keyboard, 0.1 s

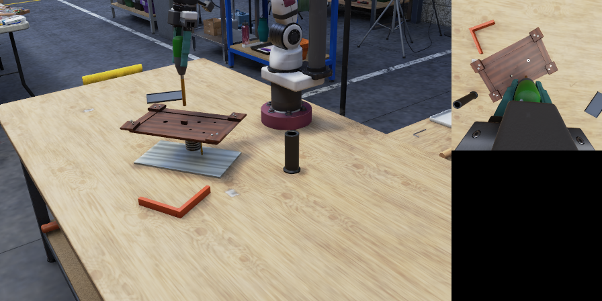R -152 385 1339, -18 98 -11, -56 -1 83, 37. Camera 667, -3 45 89, 100 6 0

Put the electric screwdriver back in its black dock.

> d16 f1 s17 q3 x10
